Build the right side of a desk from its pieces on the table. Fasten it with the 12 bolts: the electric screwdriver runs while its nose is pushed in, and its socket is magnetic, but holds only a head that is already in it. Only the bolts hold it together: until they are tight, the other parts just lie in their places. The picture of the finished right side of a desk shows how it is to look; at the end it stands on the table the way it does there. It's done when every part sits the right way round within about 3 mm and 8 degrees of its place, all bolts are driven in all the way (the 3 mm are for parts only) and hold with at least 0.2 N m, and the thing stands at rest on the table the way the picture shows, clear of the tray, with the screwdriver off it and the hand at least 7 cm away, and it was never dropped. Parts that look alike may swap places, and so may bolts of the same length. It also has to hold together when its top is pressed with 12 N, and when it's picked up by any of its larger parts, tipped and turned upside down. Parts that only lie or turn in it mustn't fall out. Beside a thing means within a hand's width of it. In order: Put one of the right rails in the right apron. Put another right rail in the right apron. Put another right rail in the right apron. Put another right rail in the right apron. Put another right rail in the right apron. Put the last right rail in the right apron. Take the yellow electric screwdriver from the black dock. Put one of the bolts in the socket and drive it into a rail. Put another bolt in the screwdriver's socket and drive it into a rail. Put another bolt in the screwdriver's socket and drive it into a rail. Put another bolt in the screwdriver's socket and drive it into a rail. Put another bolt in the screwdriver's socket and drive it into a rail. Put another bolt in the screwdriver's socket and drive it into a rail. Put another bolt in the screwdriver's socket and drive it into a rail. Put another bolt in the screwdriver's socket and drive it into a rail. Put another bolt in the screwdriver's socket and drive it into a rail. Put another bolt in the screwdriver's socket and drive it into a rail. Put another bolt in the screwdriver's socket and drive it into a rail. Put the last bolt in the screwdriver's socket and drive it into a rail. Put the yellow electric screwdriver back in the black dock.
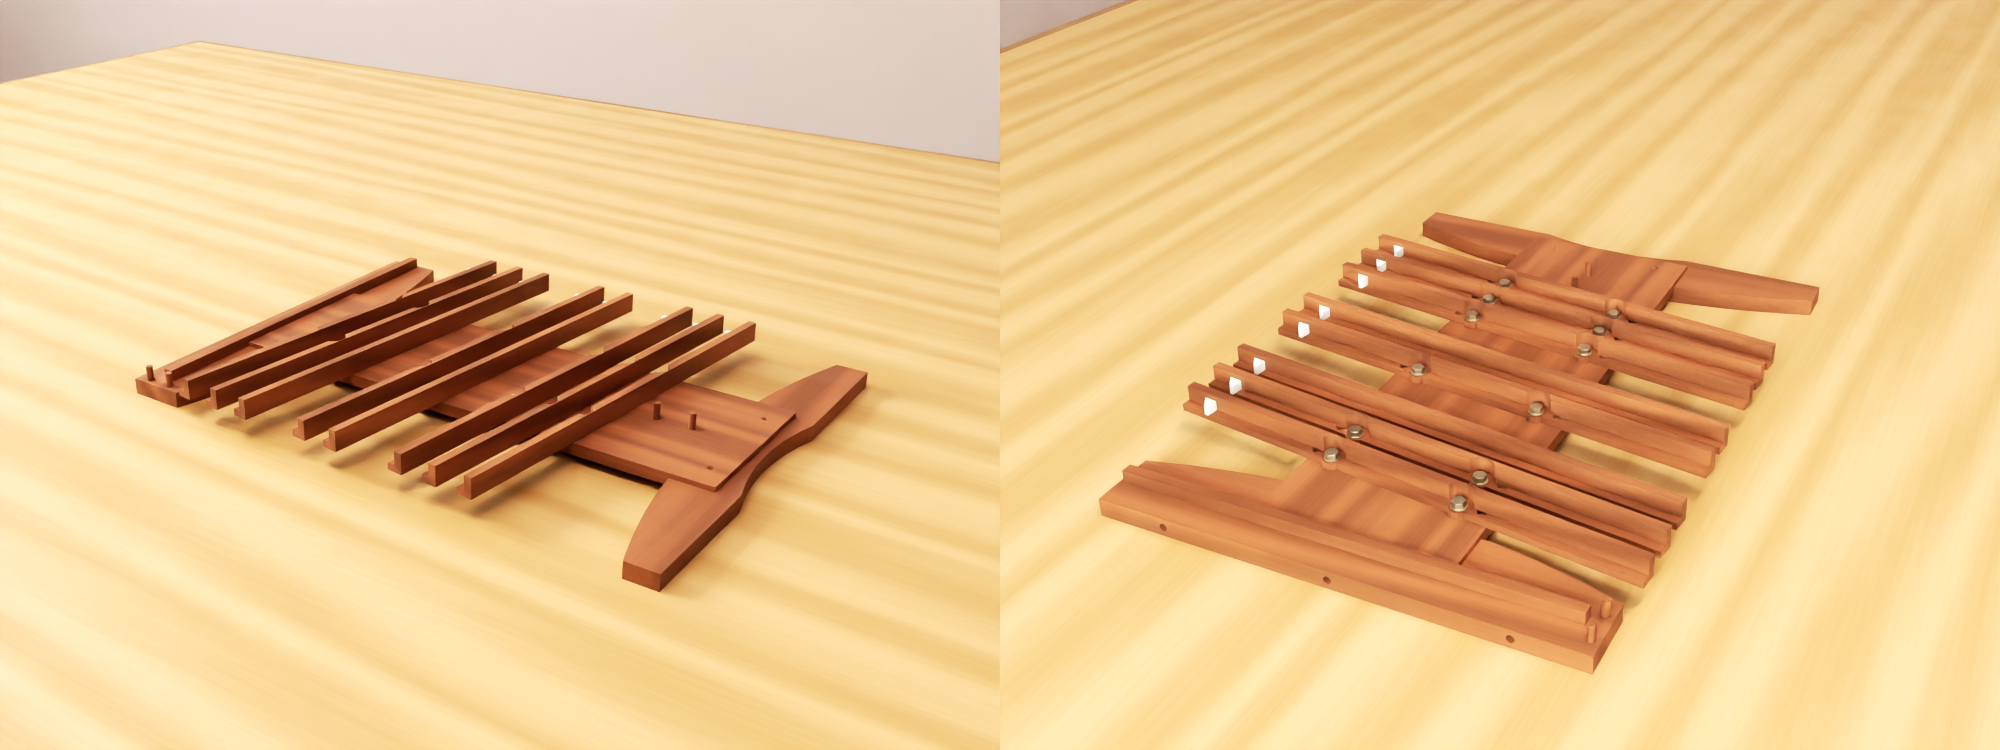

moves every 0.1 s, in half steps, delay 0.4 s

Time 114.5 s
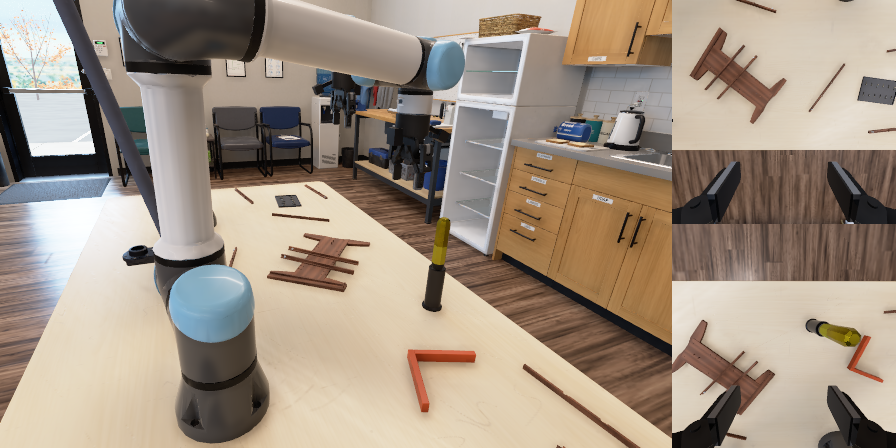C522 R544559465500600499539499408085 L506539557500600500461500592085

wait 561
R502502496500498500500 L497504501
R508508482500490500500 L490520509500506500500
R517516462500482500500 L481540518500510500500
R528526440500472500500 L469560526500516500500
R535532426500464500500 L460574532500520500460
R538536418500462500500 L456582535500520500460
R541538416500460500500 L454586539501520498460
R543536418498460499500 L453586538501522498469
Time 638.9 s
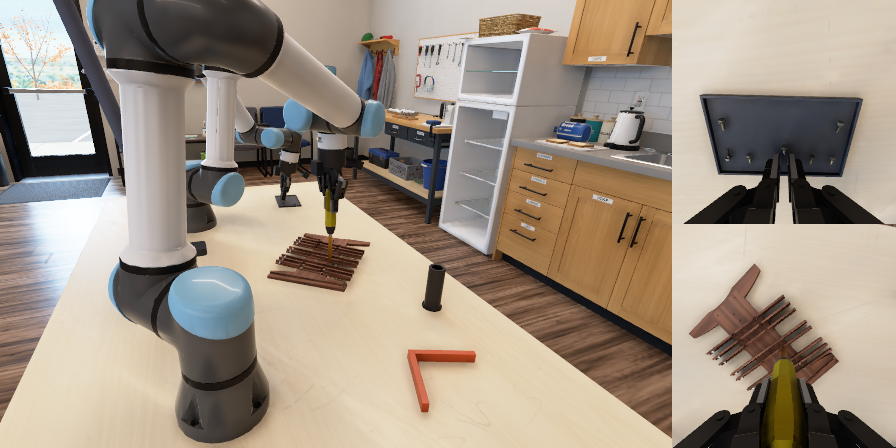C522 R500585495501600499552498414029 L446625635483598495529500404008

hold
L500496500500500500497
hold
L500504500
hold
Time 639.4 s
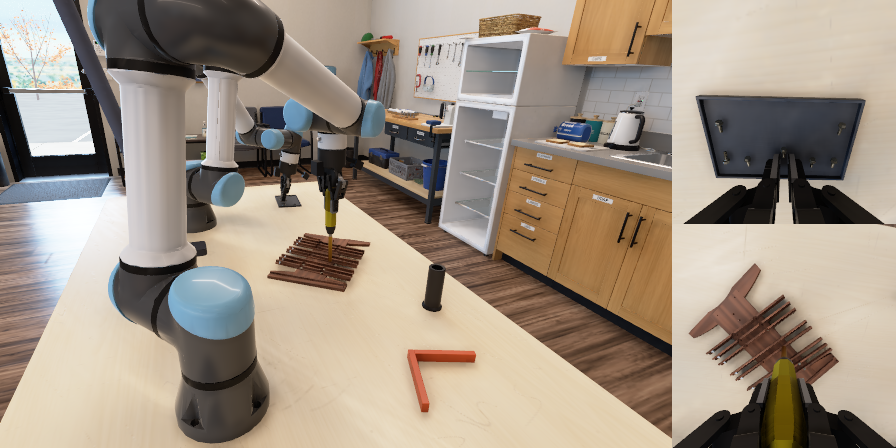C522 R500585495501600499552498414029 L446626635483598495529500404008

hold
hold
hold
hold
hold
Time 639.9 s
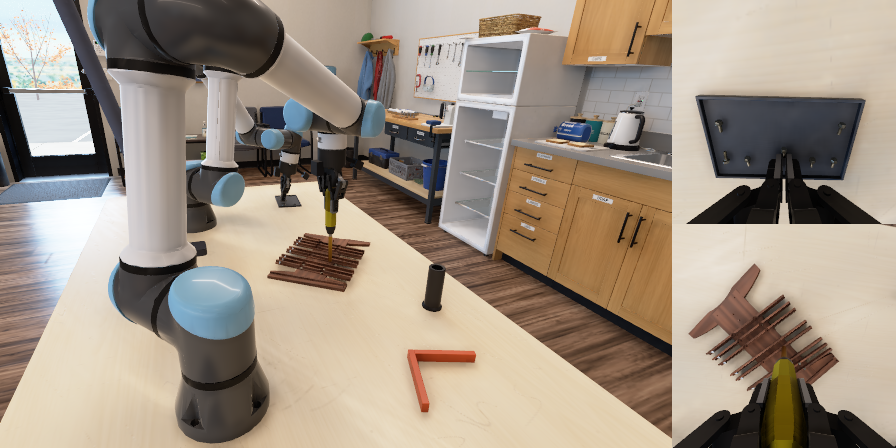C522 R500585495501600499552498414029 L446626635483598495529500404002

hold
hold
hold
hold
hold
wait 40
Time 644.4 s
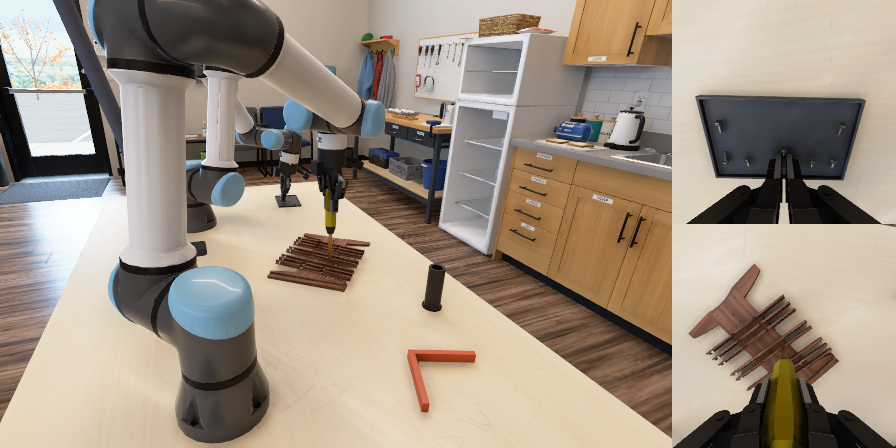C522 R500585495501600499552498414029 L446626635483598495529500404002

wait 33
L502490501
L504472502
L507448499
L507434494
L514442469491512500500
L526466431478532499500
L533488405472544499500
L535500400470544498500
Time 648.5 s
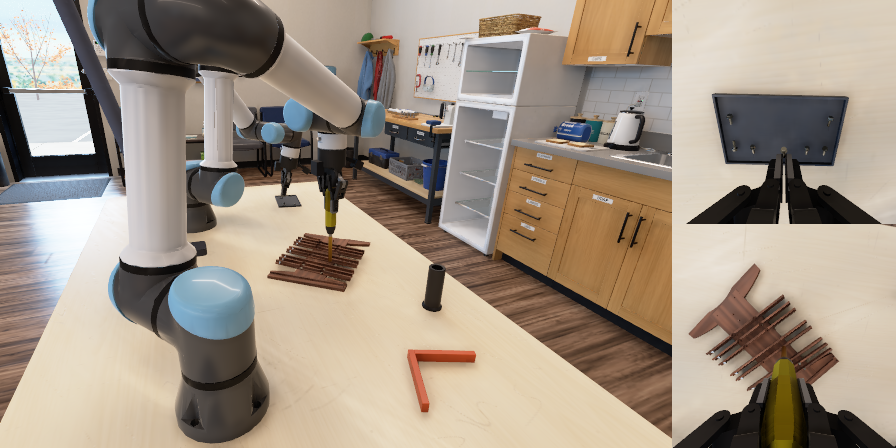C522 R500585495501600499552498414029 L447618635483599496529500404002

L538504399469544495500
L537502401470544493500
L538502399469544491500
L536504398467542490500
L536504398466542487500
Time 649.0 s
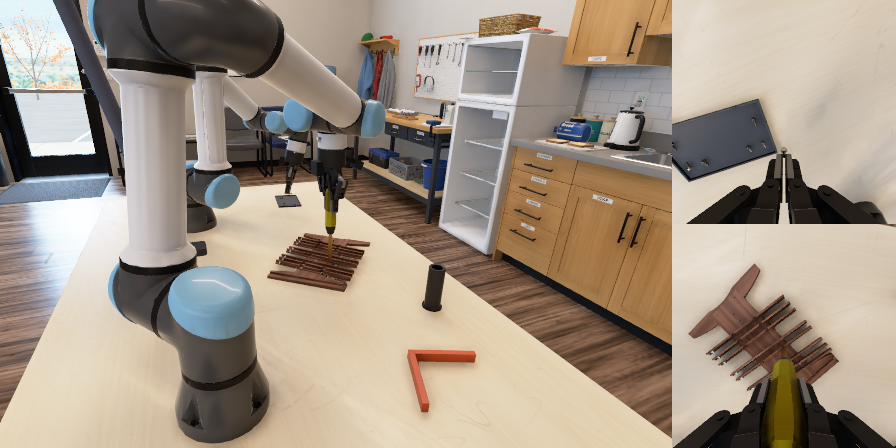C522 R500585495501600498552498414029 L455612614481596482497481402002

L538502399467542486500
L538500399468540484500
L538502399469538482500
L537502401467538481500
L536502402466538478500
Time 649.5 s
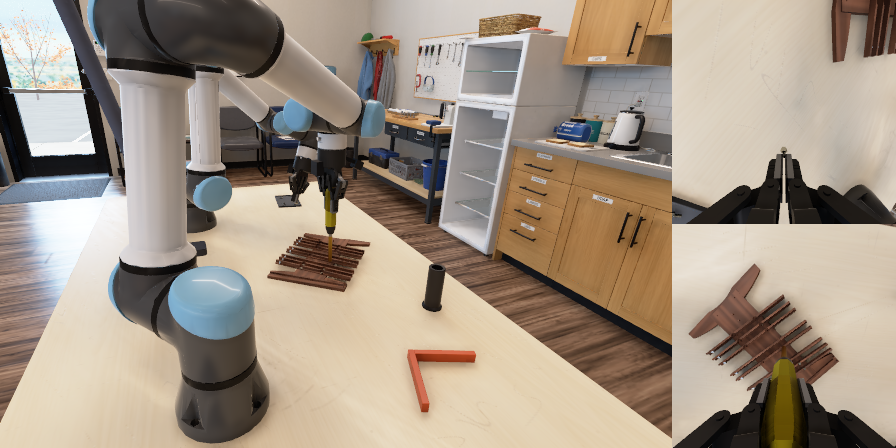C522 R500585495501600499552498414029 L465612587478591464457458420002

L536502402467536477500
L538500403467534477500
L539500401467534475500
L539502397466534474500
L539502397466532472500
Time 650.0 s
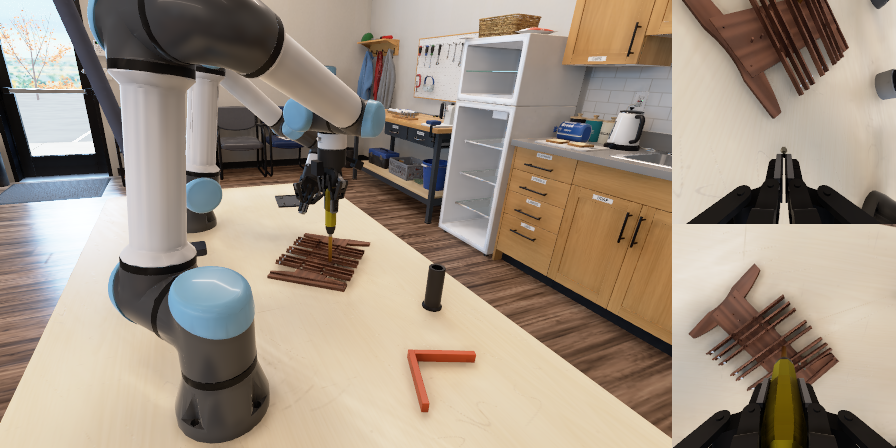C522 R500585495501600499552498414029 L475613560476582448425451456002

L537502401467530470500
L538502403466528468500
L539504406466526468500
L537506407468524468500
L531506415470522469500
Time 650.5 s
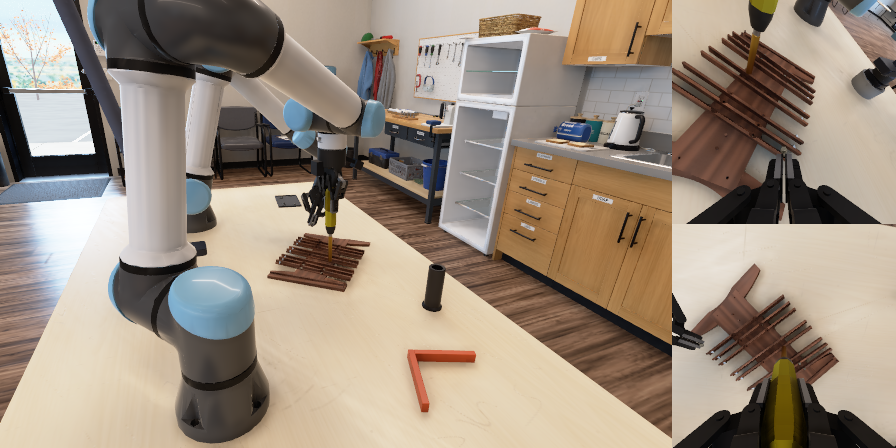C522 R500585495501600499552498414029 L485613532475570434407464497002

L525514434476516476500
L516528459483510484500
L509534480
L503530493
L500518500
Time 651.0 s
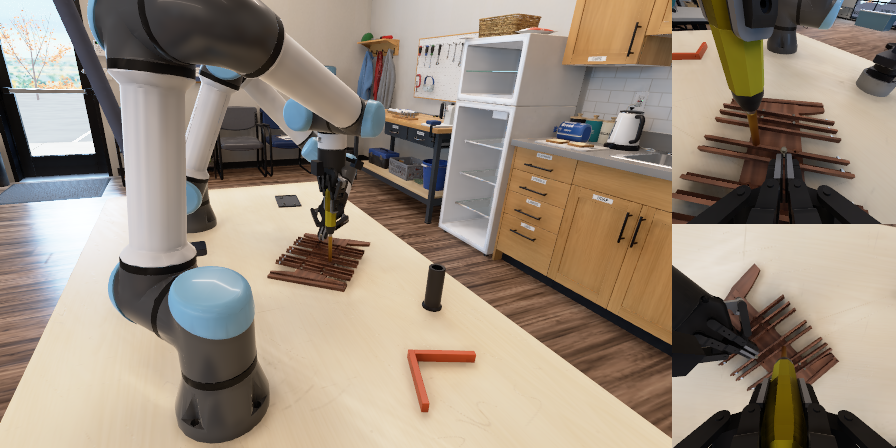C522 R500585495501600499552498414029 L495614508475557422404494527002

L499510502
L500506500499500497500
L499506497
L499506497
hold
